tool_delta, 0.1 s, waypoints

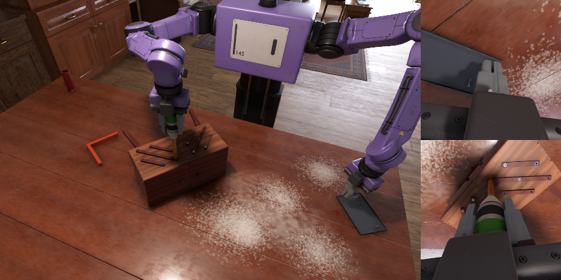R -93 495 570, 0 100 0, -99 0 12, 37. L 479 719 515, -10 99 4, -42 -8 90, 2. Base. Camera 785, 2 69 73, 100 -3 0

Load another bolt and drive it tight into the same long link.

R489485468500501501490 L567568462463513436498 B500500499
